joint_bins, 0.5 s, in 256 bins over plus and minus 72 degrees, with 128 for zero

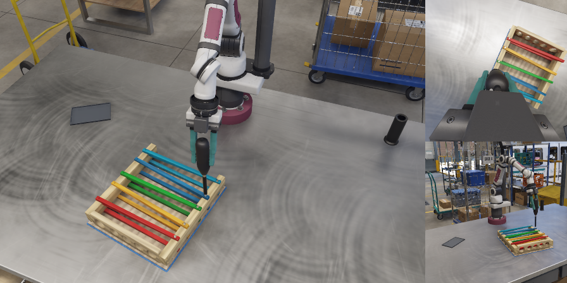R joints -10 17 102 -13 51 -12, 443 83 989, 29 5 -95, 16 -99 -1, 36. Camera 1027 354 1741, -63 -26 -73, -36 93 -2

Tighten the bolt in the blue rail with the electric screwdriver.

128 129 129 129 126 129 0
